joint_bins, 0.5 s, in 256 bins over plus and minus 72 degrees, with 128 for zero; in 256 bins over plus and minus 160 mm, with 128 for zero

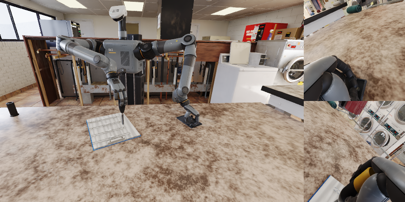R joints 93 27 -87 86 -109 44 -136, 497 185 937, 1 5 -100, 69 72 4, 27, tips 17 27 123, 26 70 124, 6 70 124, -14 42 56. L joints 45 107 -97 108 -149 42 -31, 338 583 761, 27 -3 -96, -9 -100 1, 0, tips 18 -38 106, 24 -51 108, 6 -44 70, -13 -40 63. Torso joints 641. Base. Camera 1150 526 1245, -90 -23 -38, -26 97 2

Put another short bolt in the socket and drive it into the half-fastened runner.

131 126 130 126 129 131 131 30 128 128 128 128 128 128 128 128 128 128 128 128 131 141 132 134 137 121 116 0 128 128 128 128 128 128 128 128 128 128 128 128 128 128 128 128
